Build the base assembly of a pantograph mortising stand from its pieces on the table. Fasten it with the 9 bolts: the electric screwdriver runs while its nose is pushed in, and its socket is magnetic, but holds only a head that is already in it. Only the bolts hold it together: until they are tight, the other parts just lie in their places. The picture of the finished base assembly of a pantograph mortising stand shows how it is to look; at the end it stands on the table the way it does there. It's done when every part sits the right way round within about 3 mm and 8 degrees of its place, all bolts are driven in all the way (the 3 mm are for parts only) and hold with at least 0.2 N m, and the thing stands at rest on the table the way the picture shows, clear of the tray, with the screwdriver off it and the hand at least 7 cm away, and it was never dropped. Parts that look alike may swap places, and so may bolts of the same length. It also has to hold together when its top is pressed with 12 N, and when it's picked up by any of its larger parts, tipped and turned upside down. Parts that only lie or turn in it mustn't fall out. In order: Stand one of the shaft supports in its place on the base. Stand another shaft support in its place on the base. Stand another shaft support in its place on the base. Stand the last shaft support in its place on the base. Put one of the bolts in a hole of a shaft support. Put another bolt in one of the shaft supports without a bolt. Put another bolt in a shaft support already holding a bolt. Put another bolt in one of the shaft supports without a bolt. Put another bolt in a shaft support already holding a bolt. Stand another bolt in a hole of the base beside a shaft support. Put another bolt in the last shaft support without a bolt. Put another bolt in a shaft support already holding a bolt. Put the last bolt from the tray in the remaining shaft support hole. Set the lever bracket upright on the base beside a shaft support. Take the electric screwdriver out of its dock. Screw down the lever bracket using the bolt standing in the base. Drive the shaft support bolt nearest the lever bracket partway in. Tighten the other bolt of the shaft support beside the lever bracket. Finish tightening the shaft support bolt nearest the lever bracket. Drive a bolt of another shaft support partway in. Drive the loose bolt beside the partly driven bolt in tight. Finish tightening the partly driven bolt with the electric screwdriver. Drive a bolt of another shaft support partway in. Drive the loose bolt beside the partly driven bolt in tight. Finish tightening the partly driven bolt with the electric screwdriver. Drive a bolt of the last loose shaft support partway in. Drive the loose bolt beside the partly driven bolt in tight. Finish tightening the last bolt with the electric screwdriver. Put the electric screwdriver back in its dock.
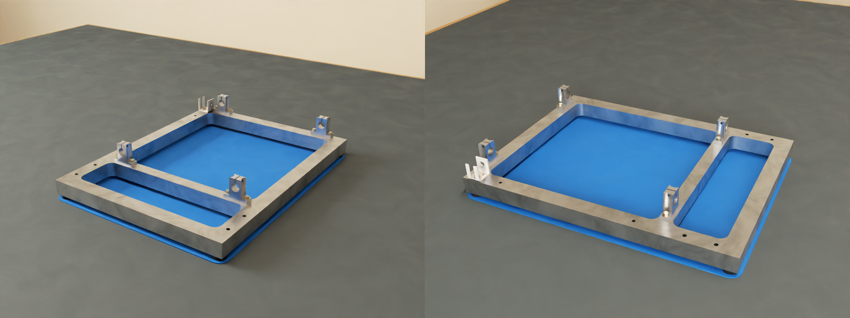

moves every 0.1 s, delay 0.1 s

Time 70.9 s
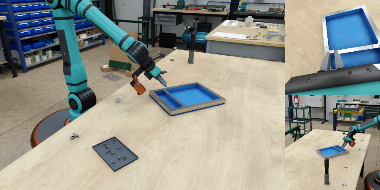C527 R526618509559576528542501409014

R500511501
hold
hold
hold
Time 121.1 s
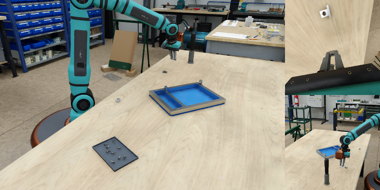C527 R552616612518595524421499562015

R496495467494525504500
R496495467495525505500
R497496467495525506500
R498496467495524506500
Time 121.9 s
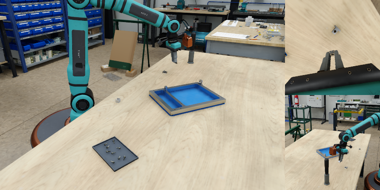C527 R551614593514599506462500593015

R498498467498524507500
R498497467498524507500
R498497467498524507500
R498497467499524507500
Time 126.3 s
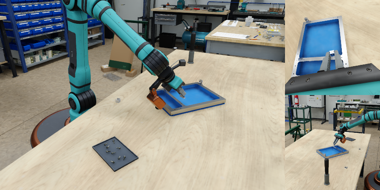C527 R545617475560573532547500412015

R499515489
R499513496
R499508499
R499504501
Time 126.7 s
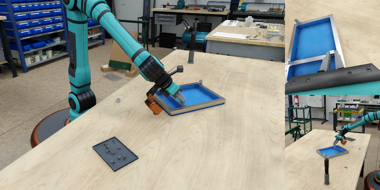C527 R544621472564572527540500408015

hold
hold
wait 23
R500499501501501500500
R501500502501501501500
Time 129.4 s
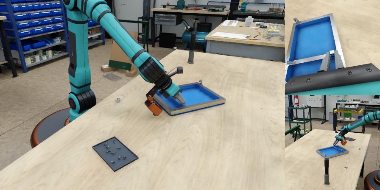C527 R544622472564572527539500408015

hold
R501501502
hold
R500501501
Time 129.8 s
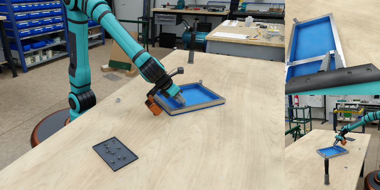C527 R545622473563572527539501408015

hold
R499501501
hold
R499501500
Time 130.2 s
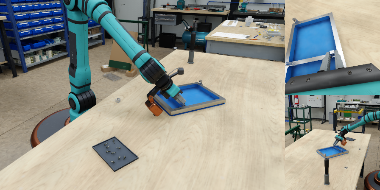C527 R545623473563572528539501408015

R499501500
R499499501
hold
R500499501
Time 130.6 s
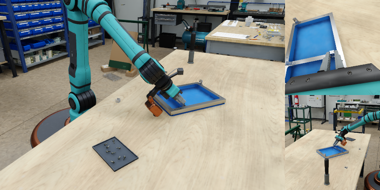C527 R545623473564572528539501408015

hold
hold
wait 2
R500499500500500500514
R500499500500500500508
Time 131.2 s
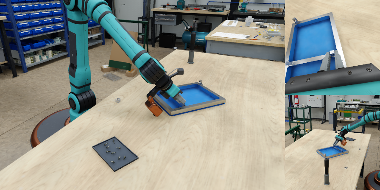C527 R545623473563572528539501408015

hold
hold
R499498501
hold
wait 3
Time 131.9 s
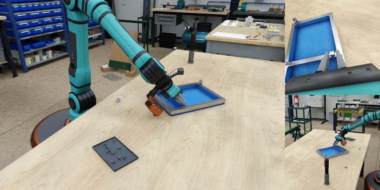C527 R545623472563572528539501408023

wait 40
R499498501
R499494501
R499489501
R500481502500499500500
R500476503499497501500
R499477507499492502500
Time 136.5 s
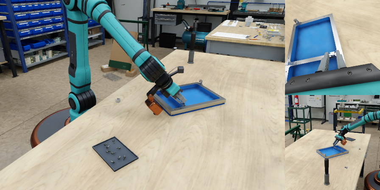C527 R545621472563572528539501408023

R499483511498487503500
R498489515497482505500
R498493518496479506500
R498494519496477506500
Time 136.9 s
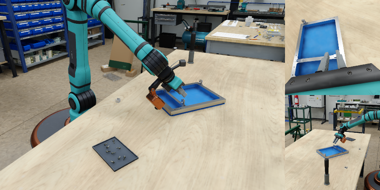C527 R545615475557575533549501413023

R498496520496476506500
R498497520495476505500
R498497520495476505504
R498497520494476505500
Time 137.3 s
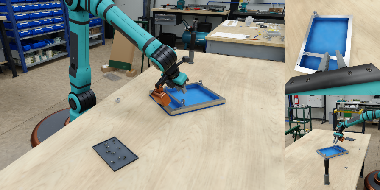C527 R544614482540581543572501431023

R498497520494476505500
R498498520494476504500
R497498520494476503500
R498498519493476503500
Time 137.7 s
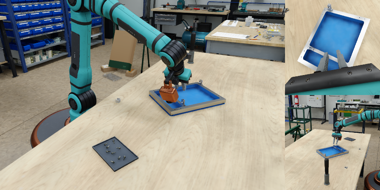C527 R544613488524585546588501453027

R498498520493476502500
R498498520493476502500
R497498520493476502500
R497499520492476501500
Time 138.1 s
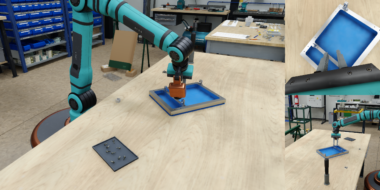C527 R543613494509589544598501478027

R498499520492476501500
R498500520492476500500
R498500520492476499500
R498500520493476499500
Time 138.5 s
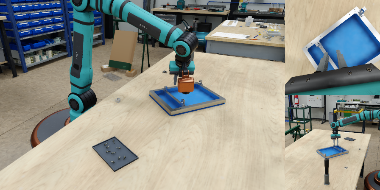C527 R543613500497593536600501506027

R498499519493476498500
R498499519493477498500
R498499519493477497500
R498500520493477497500
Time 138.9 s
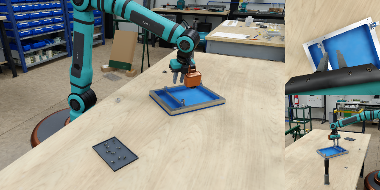C527 R542613506491596528596501529027

R499501521493476496500
R498501521493476496500
R497500520493476496500
R497500519494477495500
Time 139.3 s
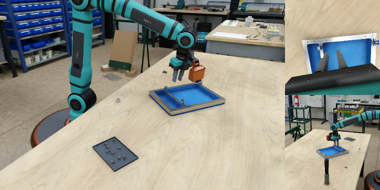C527 R542614512488598518585501553027

R497500519495477495500
R497501519495477494500
R498500519495476494500
R498500518496476493500
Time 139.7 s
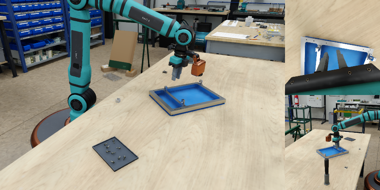C527 R541614518490599508568501574027

R498500518496476493500
R498500518497476493500
R497499519497476493500
R497500519497477492500
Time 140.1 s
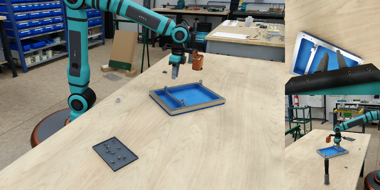C527 R541614525497600501542500591027

R498500519498477492500
R497500519499477492500
R497500519499477492500
R498501519500476492500
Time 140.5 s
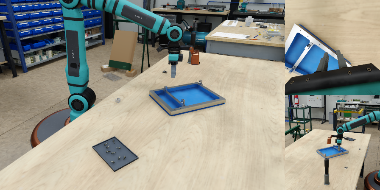C527 R541615530505600499520500598027

R498501520500476492500
R498501519500476492500
R497501519501477492500
R497500519502477492500
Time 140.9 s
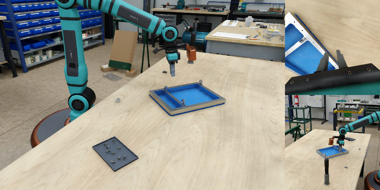C527 R540616537514599501490500599027

R497500519502476492500
R497500519503476493500
R498500519503476493500
R498500519504477493500
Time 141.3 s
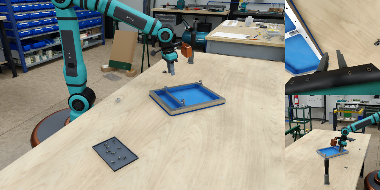C527 R540616543521598507467500594027

R498501519504477493500
R497502518505477493500
R497501518505476494500
R497500518506476494500
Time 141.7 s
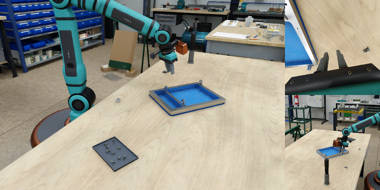C527 R539617549525595517443500582027

R497500519506476494500
R497501520506476495500
R497501519506478495500
R498500514505484497500
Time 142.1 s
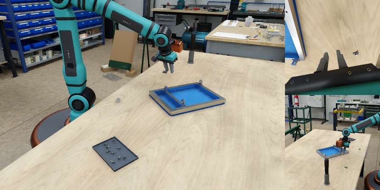C527 R539617555525592530423500564027

hold
hold
hold
hold
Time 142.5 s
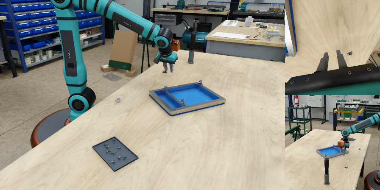C527 R538617559522590537415500552027

hold
R499500503501497499500
R499501508503489498500
R499502514505482497500
R499502517506478497500
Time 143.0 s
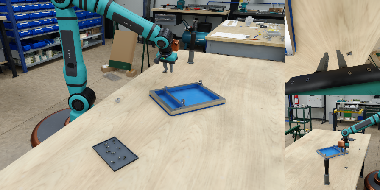C527 R538618559522590539413500549027

R499502518507477497500
R498501519508476498500
R497501519508476499500
R497501519508476499500
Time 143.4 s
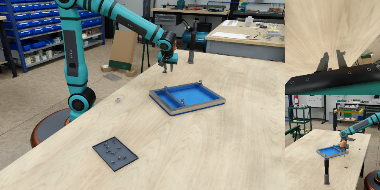C527 R538619566512585551403500523027

R498500519508476500500
R498500519508476500500
R499501519508476501500
R498501519508476501500
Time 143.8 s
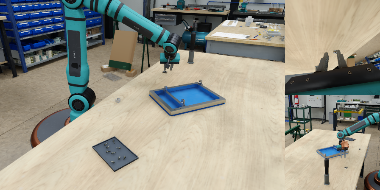C527 R538619572497581559400500496027

R498502518508477502500
R498502519508477502500
R498502519508476503500
R498502519508476503500
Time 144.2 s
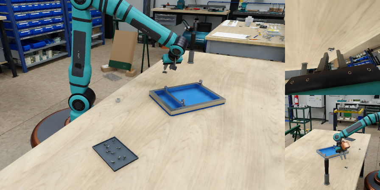C527 R537620578480575563405500470027

R498501518507476504500
R498502518507476504500
R498502519507476505500
R497503519506476505500
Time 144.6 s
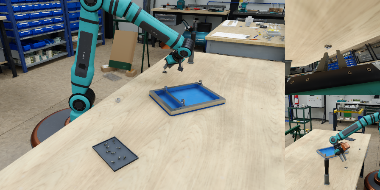C527 R537621585460569561416500445027

R497502519506477505500
R497502518505477505500
R497501516505479505500
R497502514504482505500
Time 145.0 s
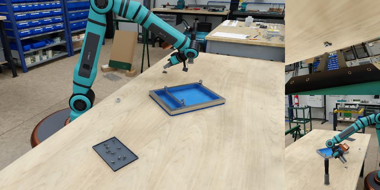C527 R537622590444563553431500428027

R498501510503486504500
R498502507502490503500
R499501504501493502500
hold
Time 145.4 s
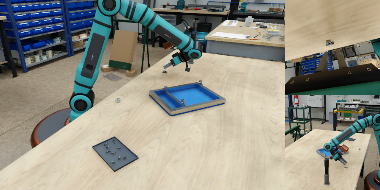C527 R536623594431558544446500416027

hold
hold
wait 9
R499501500
R499505500
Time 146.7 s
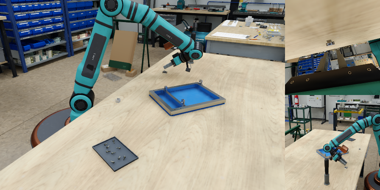C527 R536623595430558542448499415027

R500511500
R501515500
R501515500
R500512500
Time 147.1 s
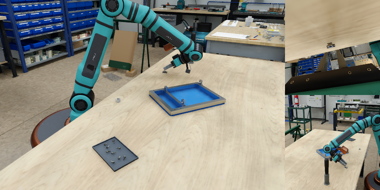C527 R536627595430558542448499415027

R499509500
R499507500
R500505500
R500503499
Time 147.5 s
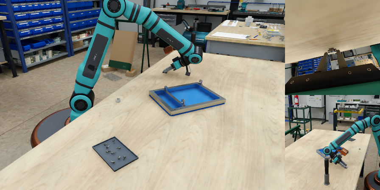C527 R537631595430557542448499415027

hold
hold
R499499500
hold
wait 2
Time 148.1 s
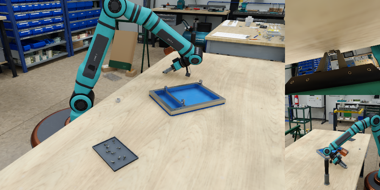C527 R537632595430558542448499415027

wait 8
R499499499500500500474
hold
hold
hold
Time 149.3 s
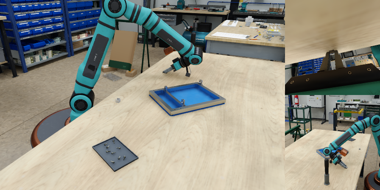C527 R537632595430557542448499415014

hold
R499496500
R499491500
R499484498500502499500
R501477496499506498500
R503475493499511497500
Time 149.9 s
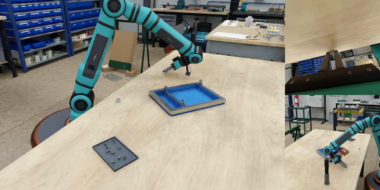C527 R537629595430558543447499415014

R505476490498516496500
R506479486497520496500
R507482484496523495500
R508485484495524495500
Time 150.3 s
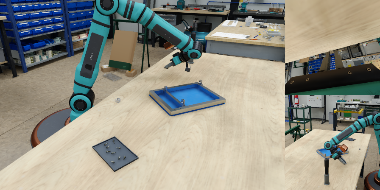C527 R539622592441562552433499426014

R509487484495524495500
R509488484494524495500
R509489483494525496500
R508490483494525496500
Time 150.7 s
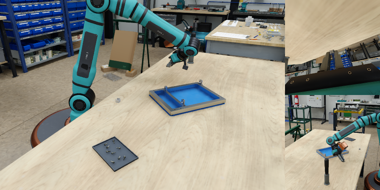C527 R542617586463569562414499449014

R508491483494525496500
R509492483494524497500
R509492483493524497500
R509494483493524498500
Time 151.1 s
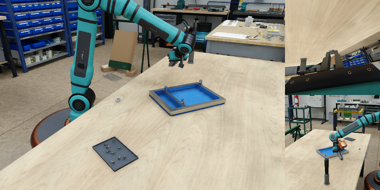C527 R545615581480573565404499472014

R508493483493525498500
R508493483493525499500
R508493483493525499500
R508494484493524500500
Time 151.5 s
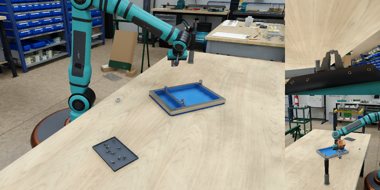C527 R548613575501579561400499503014

R508494484493524500500
R508494484493524501500
R508495484493524501500
R509495484493525502500
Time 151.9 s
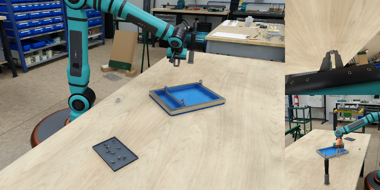C527 R551612569515584553404499529014

R509496484493525502500
R509495484493525502500
R509495484493524503500
R508495485494524503500
